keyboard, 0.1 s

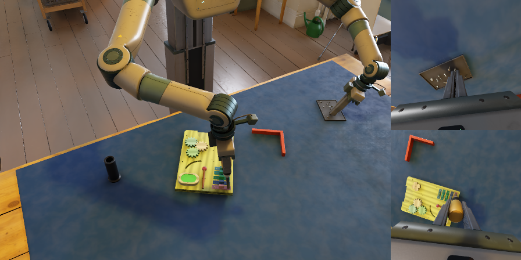R 98 800 670, 12 99 12, 5 11 -99, 34. L 630 958 1110, -34 93 10, -28 0 -96, 2. Base. Camera 1736, 0 69 72, 100 0 0

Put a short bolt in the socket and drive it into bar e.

R> a4 f2 s5 i2 l2 x34 L> x2
